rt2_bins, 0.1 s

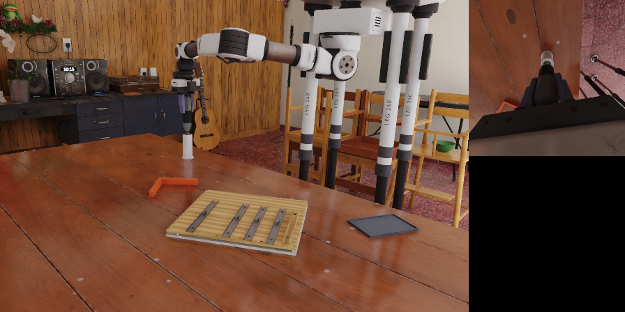R 403 -550 202, 0 1 -100, -100 8 0, 34. Base. Camera 1497 557 439, -76 -60 -27, -62 78 2

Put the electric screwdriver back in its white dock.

0 128 129 122 128 128 128 255 128 128 128
